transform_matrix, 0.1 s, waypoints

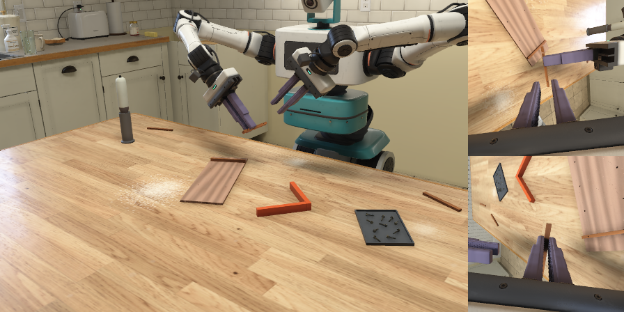R 458 -8 882, 0 70 -71, 0 -71 -70, 9. L 423 73 949, 1 -70 -71, 0 -71 70, 21. Base. Camera 1455 799 1275, -71 -62 -35, -65 76 -3
right matrix: 1.000 0.004 -0.001 0.458 0.003 -0.710 0.704 -0.008 0.002 -0.704 -0.710 0.882; gripper: 0.009
left matrix: 1.000 -0.004 0.009 0.423 0.003 -0.710 -0.705 0.073 0.009 0.705 -0.710 0.949; gripper: 0.021
base: 0.000 0.000 0.000

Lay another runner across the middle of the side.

right matrix: 1.000 0.009 -0.001 0.457 0.007 -0.709 0.705 -0.008 0.006 -0.705 -0.709 0.882; gripper: 0.006
left matrix: 1.000 -0.004 0.009 0.422 0.003 -0.710 -0.704 0.065 0.009 0.704 -0.710 0.941
